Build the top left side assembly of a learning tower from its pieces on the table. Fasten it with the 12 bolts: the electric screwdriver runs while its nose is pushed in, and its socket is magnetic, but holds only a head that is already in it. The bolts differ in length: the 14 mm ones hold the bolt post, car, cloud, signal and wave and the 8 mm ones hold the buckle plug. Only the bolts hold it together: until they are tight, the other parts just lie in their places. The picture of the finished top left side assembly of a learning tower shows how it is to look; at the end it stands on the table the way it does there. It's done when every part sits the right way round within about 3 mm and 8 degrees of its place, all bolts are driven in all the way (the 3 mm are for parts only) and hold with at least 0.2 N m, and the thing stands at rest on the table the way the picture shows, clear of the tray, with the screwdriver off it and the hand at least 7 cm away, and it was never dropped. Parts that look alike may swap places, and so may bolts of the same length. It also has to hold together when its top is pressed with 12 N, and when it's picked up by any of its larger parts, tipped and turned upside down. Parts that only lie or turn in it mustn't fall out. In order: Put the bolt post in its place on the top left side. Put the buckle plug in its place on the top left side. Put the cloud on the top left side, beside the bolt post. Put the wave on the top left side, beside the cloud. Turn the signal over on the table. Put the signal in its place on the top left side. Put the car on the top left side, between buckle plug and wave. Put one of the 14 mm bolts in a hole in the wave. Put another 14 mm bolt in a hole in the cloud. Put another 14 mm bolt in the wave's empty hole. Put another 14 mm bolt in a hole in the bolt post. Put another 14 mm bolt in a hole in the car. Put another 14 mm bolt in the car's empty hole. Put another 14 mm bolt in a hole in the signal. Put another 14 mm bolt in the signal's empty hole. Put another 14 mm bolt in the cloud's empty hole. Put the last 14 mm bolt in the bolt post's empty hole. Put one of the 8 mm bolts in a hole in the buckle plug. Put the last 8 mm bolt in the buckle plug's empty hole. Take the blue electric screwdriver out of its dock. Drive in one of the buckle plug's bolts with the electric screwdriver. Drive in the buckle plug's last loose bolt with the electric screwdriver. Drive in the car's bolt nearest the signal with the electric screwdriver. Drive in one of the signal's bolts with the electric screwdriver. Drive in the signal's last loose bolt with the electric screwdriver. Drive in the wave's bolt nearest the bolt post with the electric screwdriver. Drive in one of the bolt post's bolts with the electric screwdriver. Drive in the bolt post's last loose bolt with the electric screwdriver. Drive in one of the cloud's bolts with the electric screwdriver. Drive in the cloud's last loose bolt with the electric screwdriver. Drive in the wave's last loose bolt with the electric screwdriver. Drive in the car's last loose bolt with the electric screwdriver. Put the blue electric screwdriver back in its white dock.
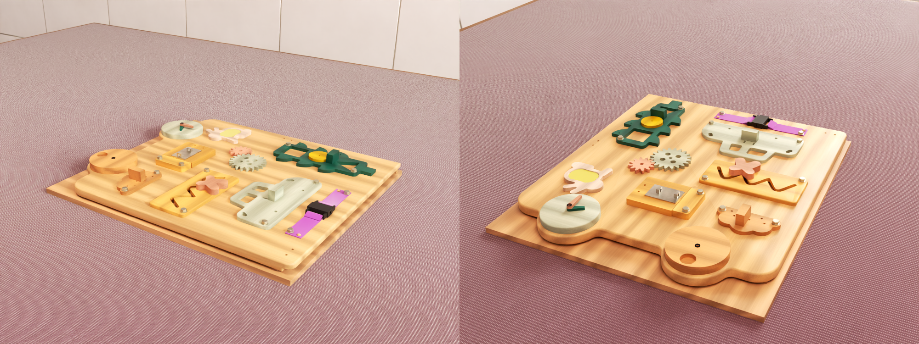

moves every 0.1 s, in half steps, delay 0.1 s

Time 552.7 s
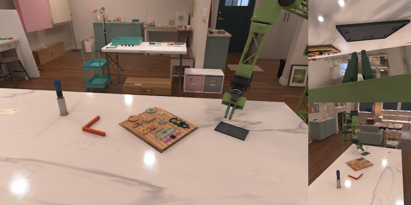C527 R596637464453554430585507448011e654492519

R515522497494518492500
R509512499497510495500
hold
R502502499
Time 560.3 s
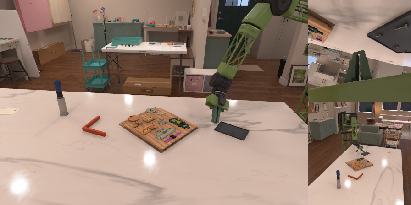C527 R574638457479563425586548516006e648502526

R463500503527452537500
R460498505529452536500
R460498505530452538500
R462500504530454538500
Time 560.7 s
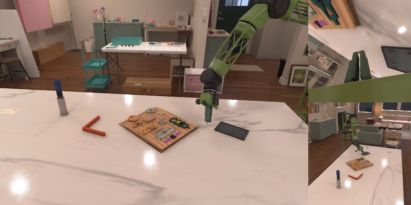C527 R566637458486573433557561555006e647505526

R463502503530454538500
R462502504532454536500
R460500505532454536500
R462500504533454538500
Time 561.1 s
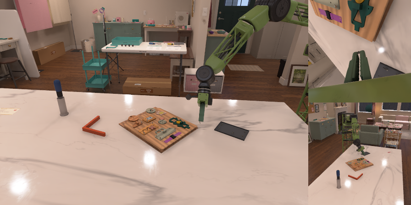C527 R557638459486584447515555582006e647509524

R463500503535456537500
R462500504535456537500
R458500506535454534500
R458504506535456534500
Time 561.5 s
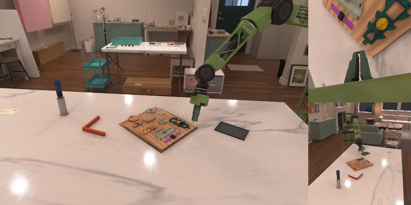C527 R548637460478590463472530591006e649513519

R462508504533460531500
R469518504527466525500
R475530505521474520500
R486530504513486513500
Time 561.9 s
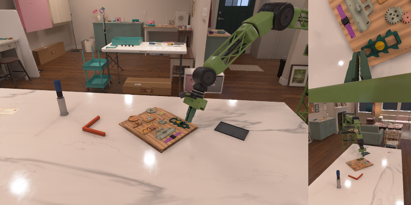C527 R541641461469592475445504583006e649520516

R494516502506494506500
R500506500502498503500
hold
hold
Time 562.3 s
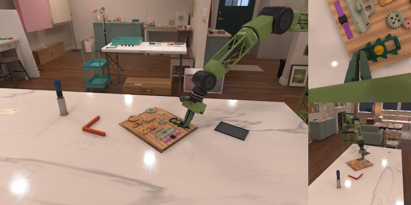C527 R540644461466591477442499582006e649521515

hold
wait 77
R500502500
R498506501
R498508501
